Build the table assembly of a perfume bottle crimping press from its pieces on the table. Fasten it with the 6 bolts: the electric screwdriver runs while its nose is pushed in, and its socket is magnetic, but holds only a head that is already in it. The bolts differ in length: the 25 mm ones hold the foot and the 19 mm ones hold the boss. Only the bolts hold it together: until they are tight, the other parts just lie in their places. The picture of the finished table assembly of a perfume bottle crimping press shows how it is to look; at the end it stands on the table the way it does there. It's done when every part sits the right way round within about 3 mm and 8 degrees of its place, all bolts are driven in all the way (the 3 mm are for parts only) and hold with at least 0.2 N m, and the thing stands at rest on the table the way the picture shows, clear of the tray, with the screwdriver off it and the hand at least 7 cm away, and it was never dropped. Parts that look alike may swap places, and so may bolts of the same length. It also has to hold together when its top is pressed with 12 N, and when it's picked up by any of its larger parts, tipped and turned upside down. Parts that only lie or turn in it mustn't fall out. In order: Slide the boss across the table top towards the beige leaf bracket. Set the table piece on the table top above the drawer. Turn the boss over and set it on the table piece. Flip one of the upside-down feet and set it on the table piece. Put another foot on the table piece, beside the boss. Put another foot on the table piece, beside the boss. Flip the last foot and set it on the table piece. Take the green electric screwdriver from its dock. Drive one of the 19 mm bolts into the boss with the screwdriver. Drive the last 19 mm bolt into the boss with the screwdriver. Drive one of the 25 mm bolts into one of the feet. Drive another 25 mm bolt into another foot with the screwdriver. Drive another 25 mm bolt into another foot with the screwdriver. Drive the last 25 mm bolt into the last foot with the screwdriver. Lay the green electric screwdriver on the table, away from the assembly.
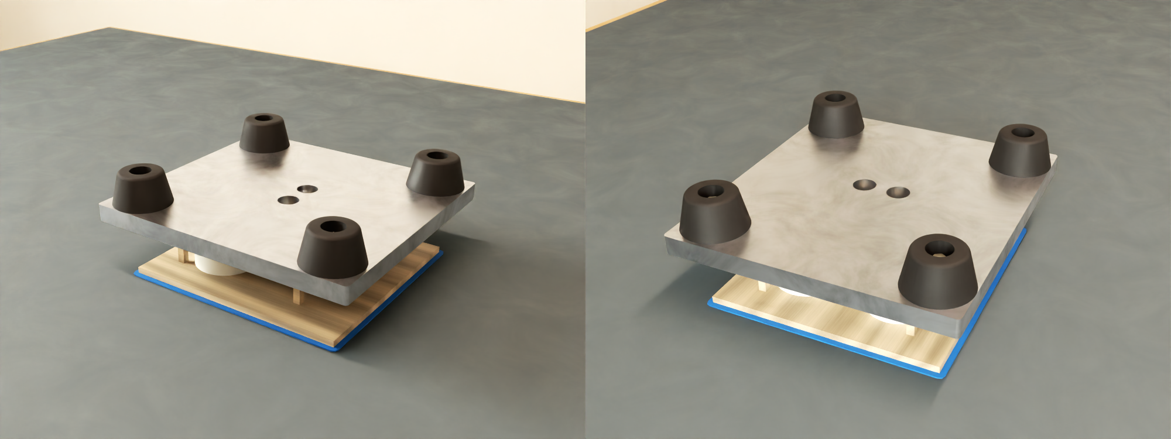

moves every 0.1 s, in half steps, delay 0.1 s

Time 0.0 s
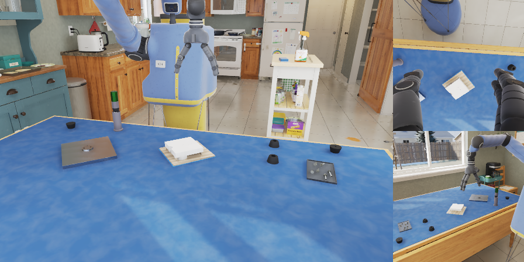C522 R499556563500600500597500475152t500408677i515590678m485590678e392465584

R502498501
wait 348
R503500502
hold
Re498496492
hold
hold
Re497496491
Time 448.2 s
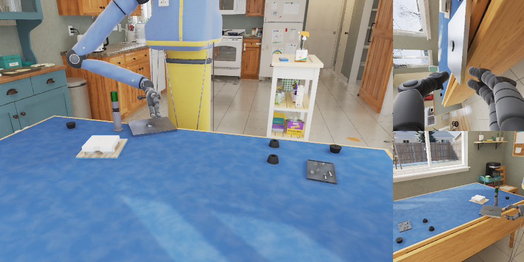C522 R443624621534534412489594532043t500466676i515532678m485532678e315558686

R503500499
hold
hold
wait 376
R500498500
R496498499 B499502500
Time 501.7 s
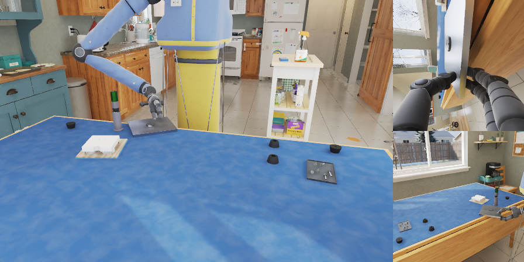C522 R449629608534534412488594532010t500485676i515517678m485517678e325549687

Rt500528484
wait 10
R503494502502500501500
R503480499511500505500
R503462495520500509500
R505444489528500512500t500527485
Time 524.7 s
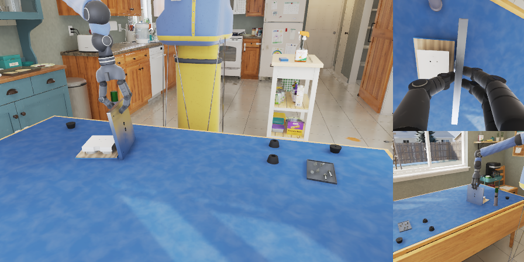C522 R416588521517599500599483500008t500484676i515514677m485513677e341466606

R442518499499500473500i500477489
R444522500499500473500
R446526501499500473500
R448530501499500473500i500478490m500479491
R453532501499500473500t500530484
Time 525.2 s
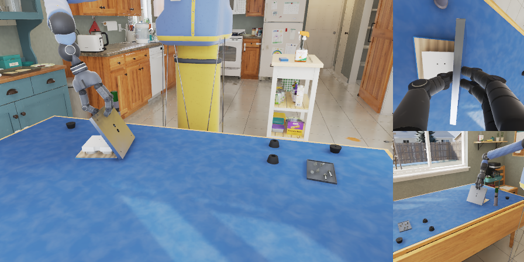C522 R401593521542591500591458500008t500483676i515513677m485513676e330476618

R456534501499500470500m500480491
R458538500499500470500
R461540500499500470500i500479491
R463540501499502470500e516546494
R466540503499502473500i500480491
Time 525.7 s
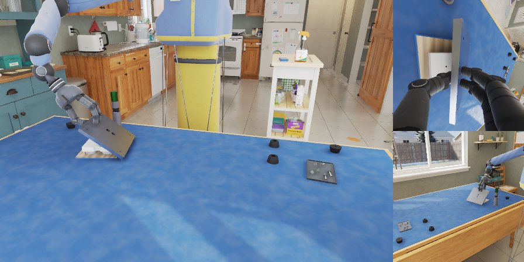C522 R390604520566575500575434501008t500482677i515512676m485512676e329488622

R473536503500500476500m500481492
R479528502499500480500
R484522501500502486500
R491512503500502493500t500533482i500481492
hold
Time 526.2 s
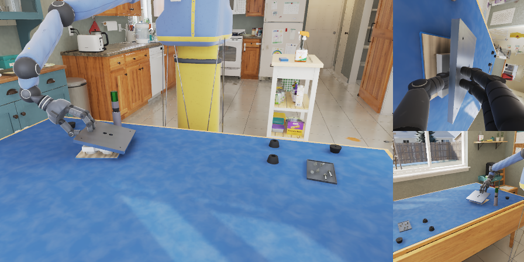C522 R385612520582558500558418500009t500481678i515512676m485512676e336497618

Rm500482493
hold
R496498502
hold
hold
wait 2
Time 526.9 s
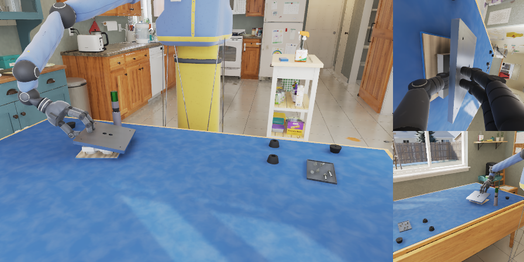C522 R385612520582557500557418500009t500481677i515513676m485512676e337498618

Rt500533481
hold
Ri500482493
hold
hold
Rt500534481m500483493
hold
hold
hold
hold
hold
hold
Rt500534480
hold
hold
Rm500483494
hold
hold
hold
Ri500482494
hold
hold
Ri500482493
Rt500534480
hold
hold
hold
hold
Rt500535479
hold
hold
hold
hold
hold
Rm500483494
Ri500483494
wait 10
Rt500535478
hold
Rm500484494
hold
R499500502499500504500
R499508502500500500500
R496514499501500496500m500483494
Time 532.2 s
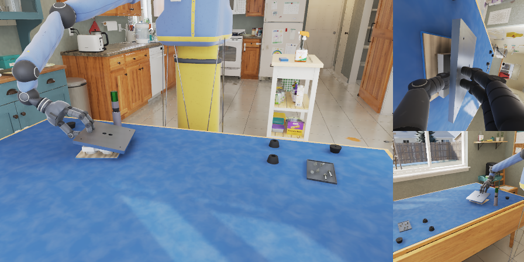C522 R385612520583556500556417500009t500482677i515513677m485513677e338498617

R493510500499500497500
R487504501500500500500
R482502502
R477500501499500504500
R473498503i500480493m500480492
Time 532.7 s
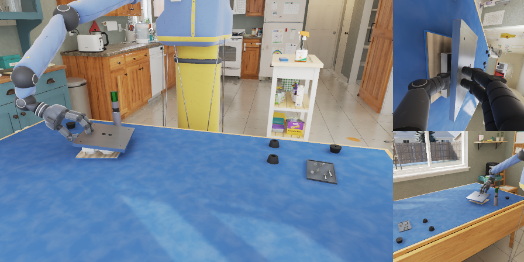C522 R382614519585552501552415501010t500482676i515515678m485515678e343500613

R475498505
R479500505499502504500
R484502506i500479492
R485500504t500534479
R489498505501502506500
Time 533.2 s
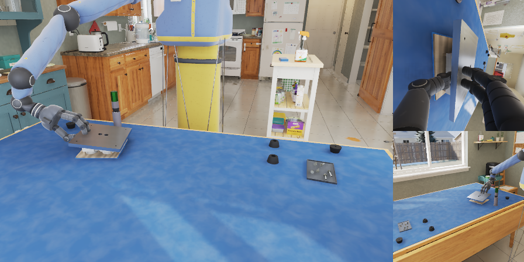C522 R379614520586551500551414501010t500483676i515516678m485515678e343501613

R492498504
hold
hold
hold
hold
hold
hold
hold
hold
hold
hold
hold
hold
hold
hold
hold
hold
Rm500479491
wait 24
Rt500534480
hold
hold
hold
hold
R495496504
R501494503500500507500
R506494502499500509500
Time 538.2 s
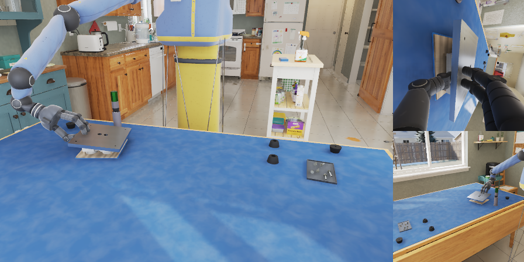C522 R379614520586551500551414500010t500483676i515515678m485515678e342500614

R513496502
R517498504501502506500
R519500508502506504500
R515502513501510506500
R510502517499512504500
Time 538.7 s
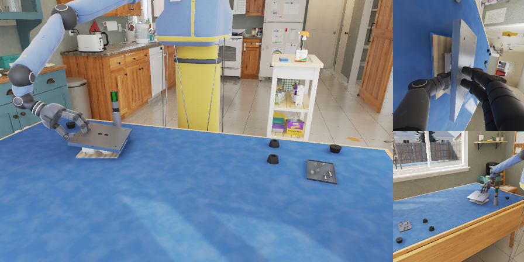C522 R379613520585553497553415498010t500483676i515515678m485515678e336500619

R503500514499512502500
R496502509
R491502506
R490502500501498503500
R489502498502494501500
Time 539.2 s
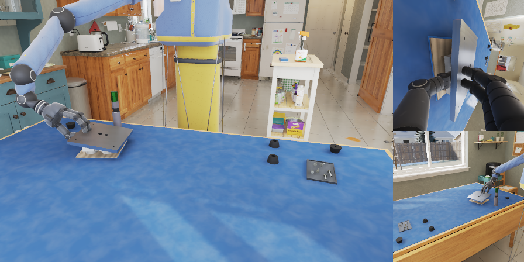C522 R379614522585553492552415496010t500483676i515515678m485515678e334503624

R491500492501488503500
R492496487499486504500
R494492491
hold
Rt500533480m500478491
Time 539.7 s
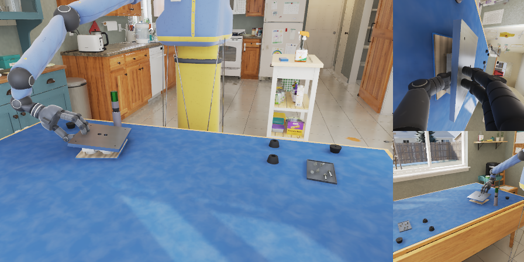C522 R378614520586551499551414500010t500483676i515516678m485515678e343501614

hold
R493498503
hold
hold
hold
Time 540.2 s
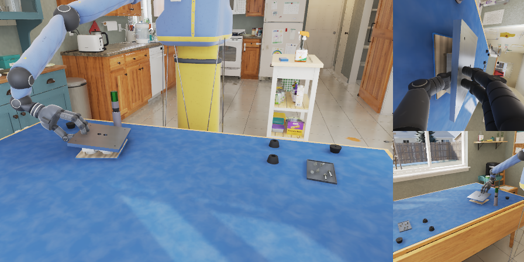C522 R378614520586551499551414500010t500483676i515516678m485515678e343501613

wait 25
Ri500478491
hold
hold
hold
hold
hold
hold
hold
hold
hold
hold
hold
hold
hold
hold
hold
R495502504499500502500
R496510502501500496500
R497514501500500493500
R500514500500500493500
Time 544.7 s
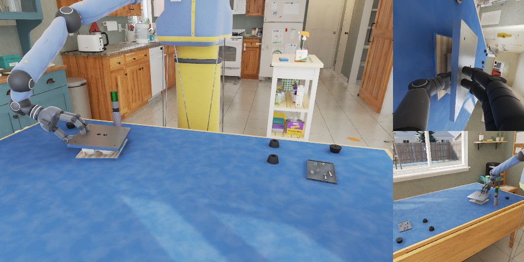C522 R378616520589547500547411500010t500483676i515515678m485516678e348504611

R503510502501500496500t500533481
R508506503
R511504502
R515504503
R518504502
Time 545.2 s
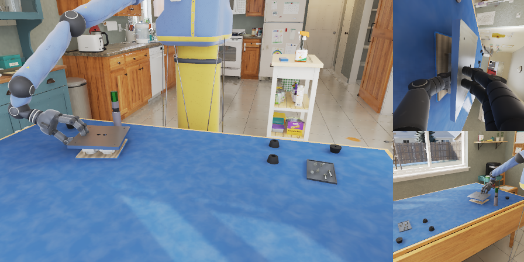C522 R378617520590543500543410500010t500483676i515515678m485515678e351507610

R522504503
R521504505i500479492
R517504504
R511504502501500503500t500530484i500476489m500476489
R506506502
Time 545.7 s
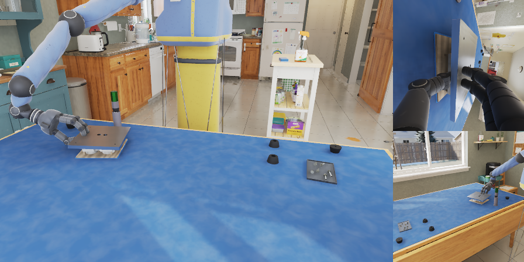C522 R378617520590543500543410500010t500483676i515515677m485515678e350507610

R506506502501500503500
hold
hold
hold
hold
hold
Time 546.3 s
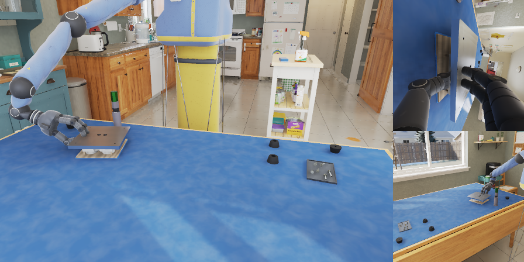C522 R378617520591542500542409501010t500483676i515515677m485515677e351508610

hold
hold
hold
hold
hold
hold
hold
hold
hold
Ri500477490
hold
hold
hold
hold
hold
hold
hold
Rm500477490
hold
hold
hold
hold
hold
hold
hold
hold
hold
hold
hold
Rt500531483
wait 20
Rt500522490i500483494m500483494
Rt500507498i500495499m500495499
Rt500499500i500501500m500501500
Rt500498500i500502500m500502500
Rt500498499i500503500m500503500
Rt500497499i500504500m500504500
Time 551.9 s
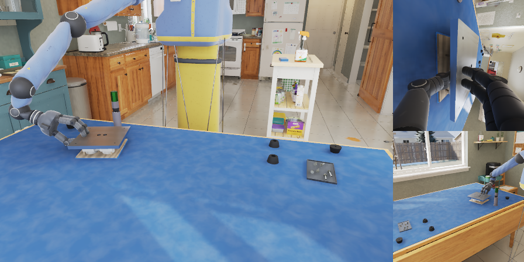C522 R378618520590543500543410500015t500480677i515517678m485517678e351507610

Rt500493500i500508500m500508500
Ri500508500m500508500
Ri500505500m500505500
R502496504
hold
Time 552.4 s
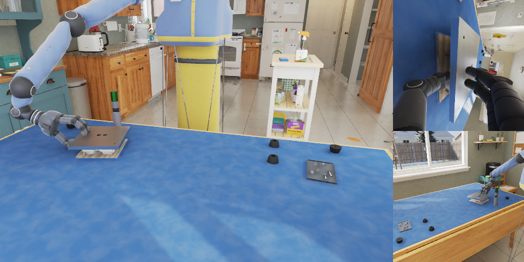C522 R378618520590544500544410500030t500473677i515525678m485526678e351507610

hold
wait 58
R495496504
R472496505
R452492503t500497500i500503501m500502501
R446482501
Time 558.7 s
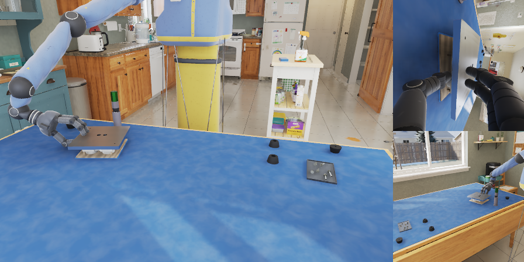C522 R374618520590544500544410500030t500473677i515525678m485526678e353508609

R452466503t500494500i500506500m500506500
R471444504t500493500i500508500m500508500e487478498
R485428504t500496500i500504500m500505500
R486420503t500490500i500510500m500511500
R485432504t500491500i500509500
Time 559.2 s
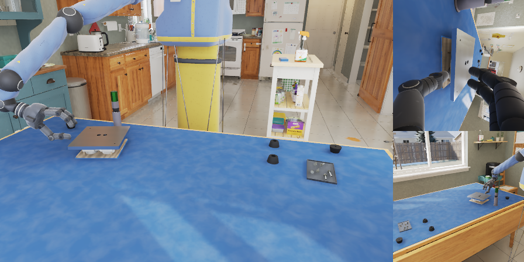C522 R364606519590544500544410500045t500465677i515533678m485533678e344497610

R495460504
hold
hold
hold
hold
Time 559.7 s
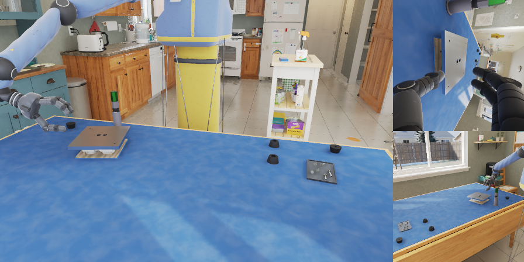C522 R362599519590544500544410500062t500457677i515541678m485541678e342494611

hold
hold
hold
R503496502
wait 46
R503498507502504501500
R498500520508510510500
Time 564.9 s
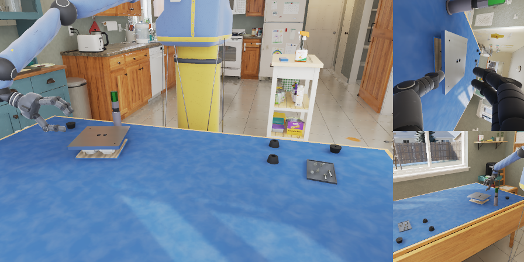C522 R362599519590544500544410500062t500457677i515541678m485541678e341493612

R491500538514516519500
R487496547517520524500
R486496551520522528500
R486498556521522529500
R484498559523526533500
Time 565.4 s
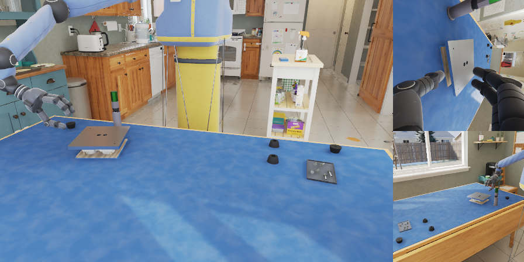C522 R358600529578562493559422479062t500457677i515542678m485541678e319490635

R484498562525528537500
R482494561525528537500
R484496559524530536500
R484500559521532536500
R482502561519532535500
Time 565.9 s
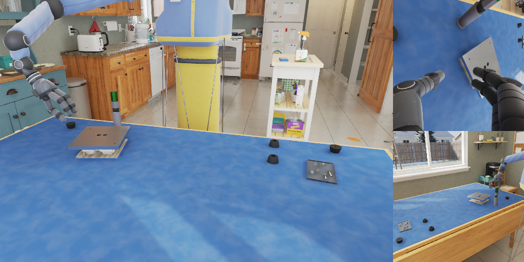C522 R352601545551585492570453446062t500457677i515542678m485541678e306486657

R481500560517534536500
R481500560511536537500
R484502562507538536500
R484504562504540537500
R482506561502540536500
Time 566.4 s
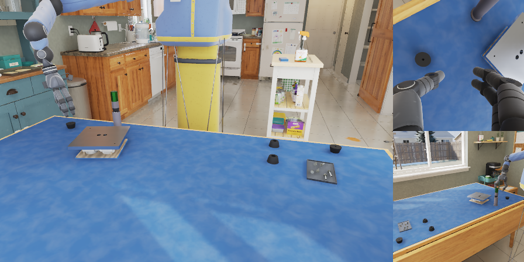C522 R346603561517598490557482420062t500457677i515542678m485541678e301483669

R481506562502540536500
R484506562502540536500
R484506562503538538500
R484506559504538537500e511494464
R488514545502530528500e512482450
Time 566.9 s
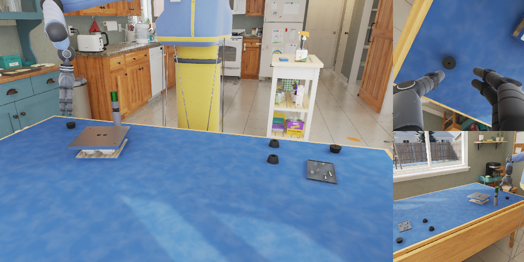C522 R339605578481598491527497404062t500457677i515542678m485541678e301483669

R495526525502516518500e512482455
R496528512502506508500e510492468
R499514504
R501502503502502501500
hold
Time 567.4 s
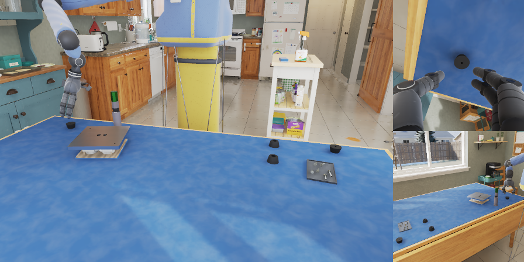C522 R337611583469595495516499401062t500457677i515542678m485541678e302480662

hold
R503498502
hold
hold
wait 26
R503512499
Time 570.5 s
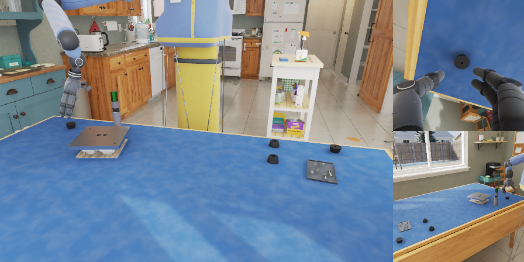C522 R337611583469595495515500401062t500457677i515542678m485541678e302480662

R505534496499500497500
R508546496
R508548496501498496500
R508544496
R504536498499500497500
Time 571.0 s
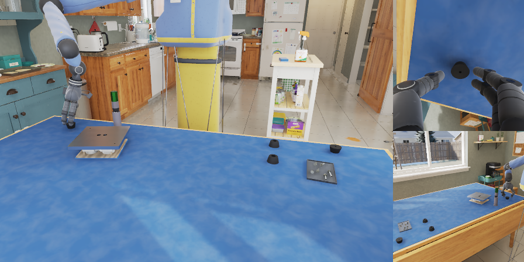C522 R338623581472596496516500401062t500457677i515542678m485541678e305486660

R504522501
hold
hold
Rt500502500i500499500m500498500
Rt500510500i500490500m500490500
